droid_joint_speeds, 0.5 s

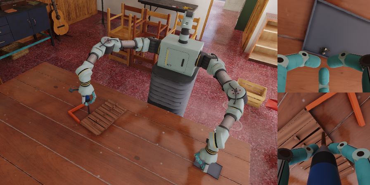R joints 102 41 -120 58 -98 92 -30, 611 -408 138, 0 -1 -100, -97 -26 0, 21, tips 0 -18 146, 17 8 146, -17 8 146. L joints 94 38 -125 57 -90 76 125, 606 390 35, 1 0 -100, -67 74 0, 14, tips 0 15 133, 13 -7 133, -13 -7 132. Torso joints 317. Base. Camera 1290 244 997, -71 -30 -64, -45 89 8

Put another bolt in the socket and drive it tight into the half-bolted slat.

[-0.02, 0.00, 0.00, -0.01, 0.00, -0.02, 0.00, 0.96, 0.000, 0.000, 0.000, 0.000, 0.000, 0.000, 0.000, 0.000, 0.000, 0.00, 0.00, 0.00, 0.00, 0.00, 0.00, 0.00, 0.90, 0.000, 0.000, 0.000, 0.000, 0.000, 0.000, 0.000, 0.000, 0.000, 0.000, 0.000, 0.000, 0.000]
